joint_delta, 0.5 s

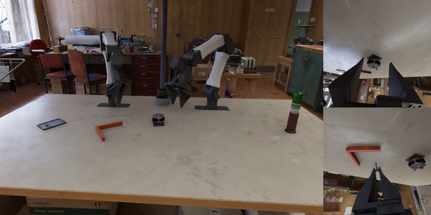R joints 23 -18 125 41 88 -18, 325 -197 112, 48 23 -85, -62 77 -14, 11. L joints 50 -20 133 35 91 0, 236 97 82, 36 -39 -85, 76 65 2, 68. Camera 1361 104 476, -94 -8 -35, -8 100 0

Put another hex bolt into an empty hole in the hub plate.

R652507554319476581498 L500500500500500500501
